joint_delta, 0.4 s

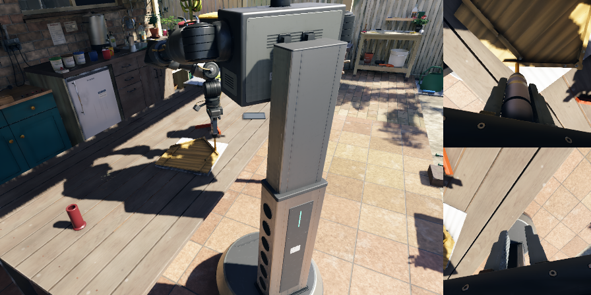R joints 87 25 -107 111 -74 -9 -5, 451 -171 237, 0 0 -100, 0 -100 0, 25. L joints 78 16 -115 112 -68 -21 87, 382 123 157, 0 0 -100, 99 -14 0, 32. Torso joints 894. Base. Camera -753 518 767, 80 -30 -51, -38 -93 -4

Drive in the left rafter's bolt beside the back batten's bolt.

R500500500499500501499500 L497503500496506500491468 B500500500
